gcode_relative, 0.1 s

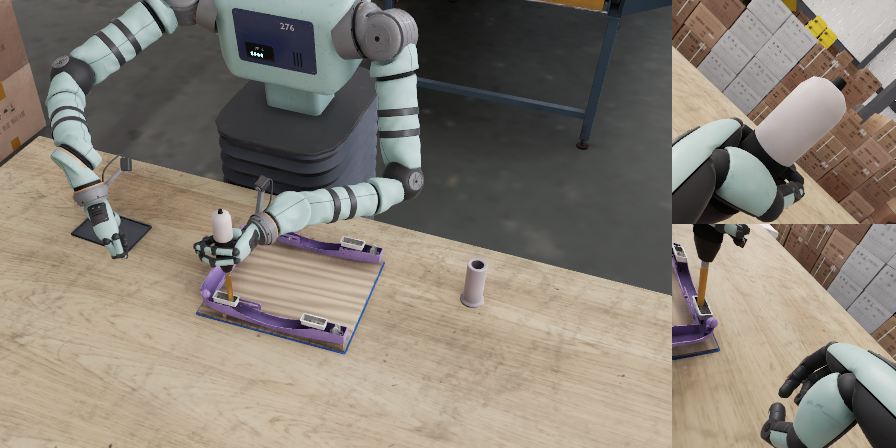R 581 -107 113, -21 20 -96, 82 57 -6, 2, tips 15 29 91, 15 50 92, 6 36 62. L 592 71 187, 50 -86 2, -86 -50 6, 0, tips 13 -31 102, 17 -37 103, 4 -35 101. Base. Camera 1477 688 1132, -71 -28 -64, -37 93 1

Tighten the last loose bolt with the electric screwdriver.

T1 G91 G1 X0.0 Y0.0 Z0.0 A0.0 B0.0 C0.0 S2.1
T2 G91 G1 X0.0 Y0.0 Z-1.0 A-0.2 B0.0 C0.0 S0.0
